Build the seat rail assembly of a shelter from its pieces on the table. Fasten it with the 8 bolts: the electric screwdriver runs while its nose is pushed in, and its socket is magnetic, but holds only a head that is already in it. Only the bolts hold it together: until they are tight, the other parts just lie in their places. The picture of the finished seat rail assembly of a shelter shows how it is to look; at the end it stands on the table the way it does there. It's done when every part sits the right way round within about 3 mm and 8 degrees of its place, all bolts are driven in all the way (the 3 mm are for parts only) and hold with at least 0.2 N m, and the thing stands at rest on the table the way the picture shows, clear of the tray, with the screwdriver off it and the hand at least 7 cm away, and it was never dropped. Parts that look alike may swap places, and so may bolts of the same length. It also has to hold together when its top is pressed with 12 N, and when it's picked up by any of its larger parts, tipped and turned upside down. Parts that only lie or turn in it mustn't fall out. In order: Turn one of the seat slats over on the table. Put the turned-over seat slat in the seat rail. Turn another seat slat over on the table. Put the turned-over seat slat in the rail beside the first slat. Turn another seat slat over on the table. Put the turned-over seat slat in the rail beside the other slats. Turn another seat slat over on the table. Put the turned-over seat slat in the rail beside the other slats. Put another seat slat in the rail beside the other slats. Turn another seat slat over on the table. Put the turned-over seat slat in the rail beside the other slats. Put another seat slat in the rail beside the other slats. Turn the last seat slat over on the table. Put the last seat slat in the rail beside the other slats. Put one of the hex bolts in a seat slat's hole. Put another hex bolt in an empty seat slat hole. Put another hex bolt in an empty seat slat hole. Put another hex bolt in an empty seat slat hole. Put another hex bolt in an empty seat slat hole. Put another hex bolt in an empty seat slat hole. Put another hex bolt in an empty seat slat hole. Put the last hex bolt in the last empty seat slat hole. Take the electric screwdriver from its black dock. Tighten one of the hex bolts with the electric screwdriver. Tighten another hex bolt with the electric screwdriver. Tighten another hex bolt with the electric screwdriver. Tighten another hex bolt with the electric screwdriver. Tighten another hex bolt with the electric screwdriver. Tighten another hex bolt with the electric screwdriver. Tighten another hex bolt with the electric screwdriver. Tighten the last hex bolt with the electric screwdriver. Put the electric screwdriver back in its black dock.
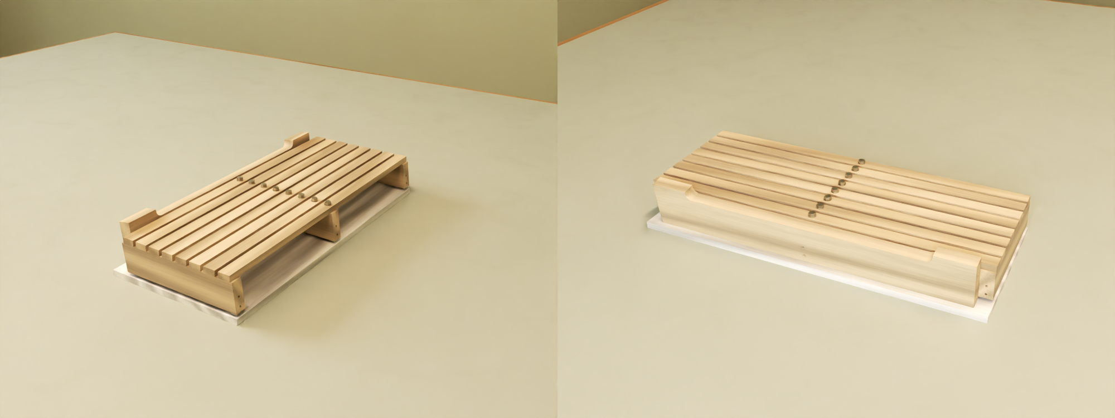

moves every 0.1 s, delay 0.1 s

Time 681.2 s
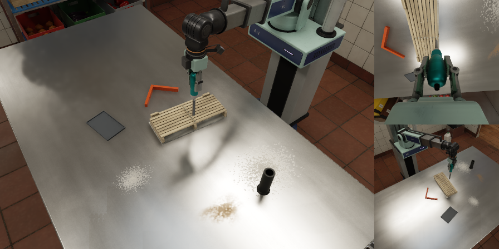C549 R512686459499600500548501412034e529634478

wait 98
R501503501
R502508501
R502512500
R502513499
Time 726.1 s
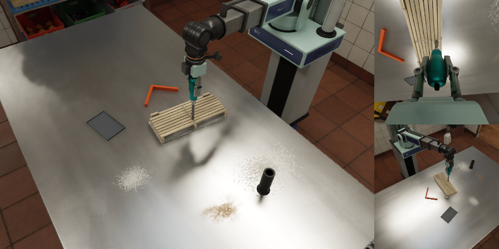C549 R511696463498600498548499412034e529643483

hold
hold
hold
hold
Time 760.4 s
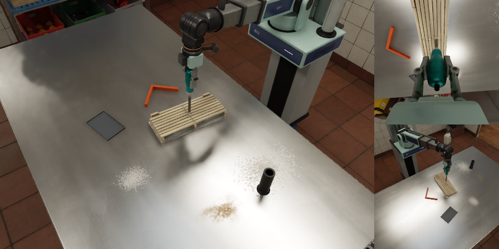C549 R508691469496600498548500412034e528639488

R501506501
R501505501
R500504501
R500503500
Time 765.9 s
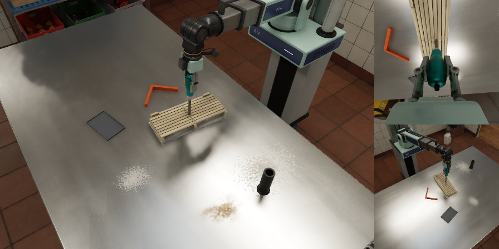C549 R508696469496600498548500412034e528643489

hold
hold
hold
R500504500
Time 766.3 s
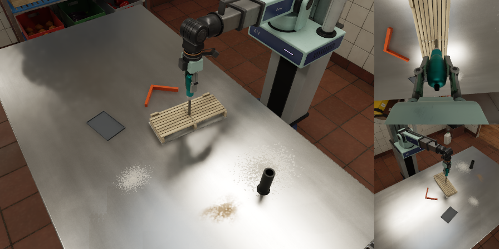C549 R508696469496600498548500412034e528644489

R500505500
hold
hold
hold
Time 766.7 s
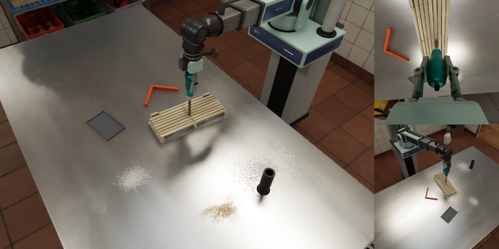C549 R508697469496600498548500412034e528644489

hold
hold
R500505500
hold
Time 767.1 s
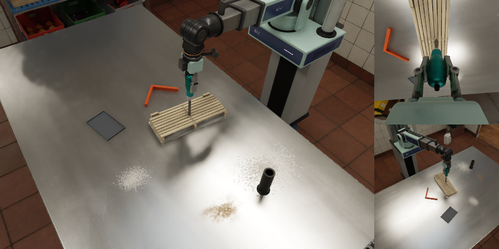C549 R508697469496600498548500412034e528644489

hold
hold
hold
R500505500
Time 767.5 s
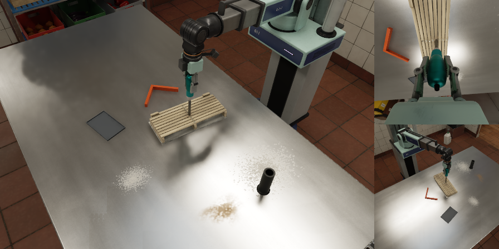C549 R508697469496600498548500412034e528644489

hold
hold
hold
hold
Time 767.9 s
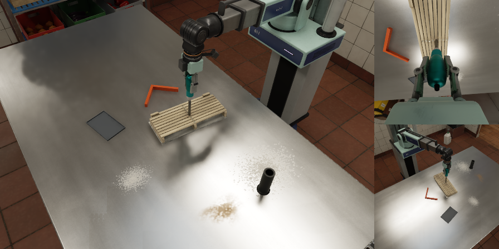C549 R508697469496600498548500412034e528644489

R500505500
hold
hold
hold
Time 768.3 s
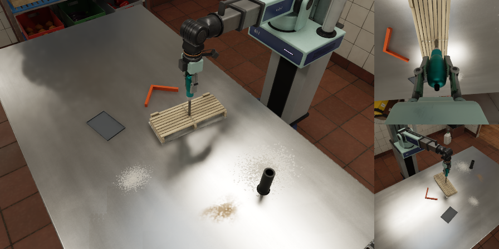C549 R508697469496600498548500412034e528644489

hold
R500505500
hold
hold
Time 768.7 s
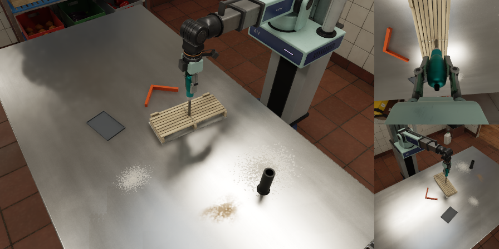C549 R508697469496600498548500412034e528644489

hold
hold
hold
R500505500
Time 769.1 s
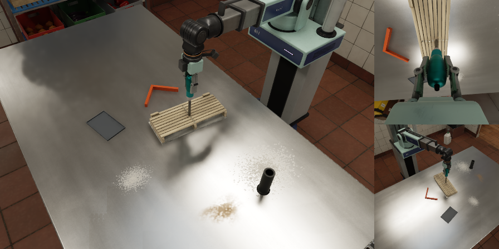C549 R508697469496600498548500412034e528645489

hold
hold
hold
R500505500
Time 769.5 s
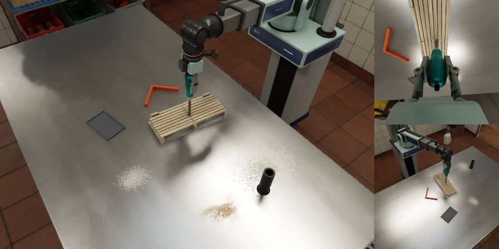C549 R508698469496600498548500412034e528645489

hold
hold
hold
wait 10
R500503500
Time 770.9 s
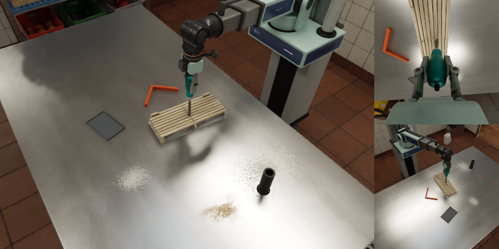C549 R508698469496600498548500412034e528645489

R500500499
R502499499500500501500
R506500499500500503500
R511501500500500507500
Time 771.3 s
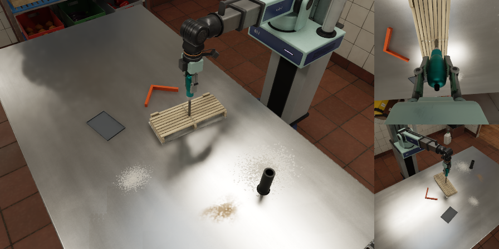C549 R508697469495600498548501412034e528644489

R517502501500500511500
R522504501500500515500
R526506500500500517500
R527507499500500518500
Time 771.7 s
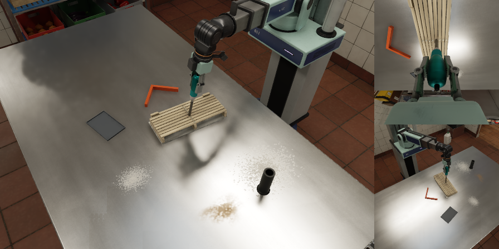C549 R515697469478598498547509412034e543646490

R526507499500500517500
R523507499500500516500
R520507499500500514500
R516506499500500511500
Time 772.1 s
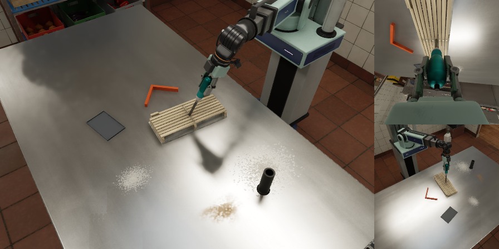C549 R524699469459591499544519412034e561651491

R512505500500499508500
R508501500500499505500
R505494500
R500488500500500500500
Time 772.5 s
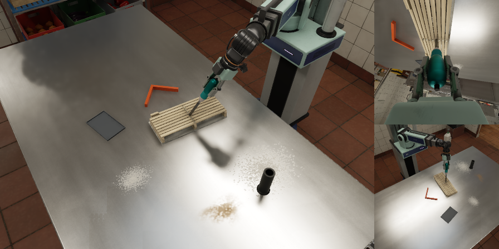C549 R527700469452588498543522413034e567653492

R494485501500500497500
R486486502500500492500
R479487503500500487500
R473487504499500484500
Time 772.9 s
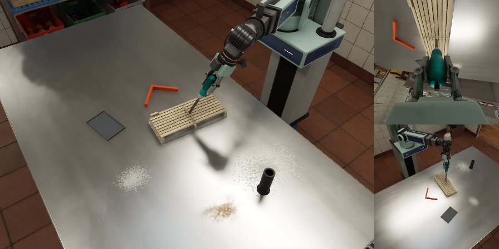C549 R524696469457590498544520413034e564649492

R471487505499500482500
R471487505499500481500
R472487505500500482500
R475488504500500484500
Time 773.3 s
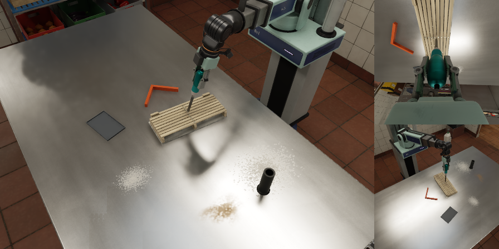C549 R513691471480598498548508412034e541641492

R478490503500500487500
R483492502500500489500
R488494501500500492500
R492496501
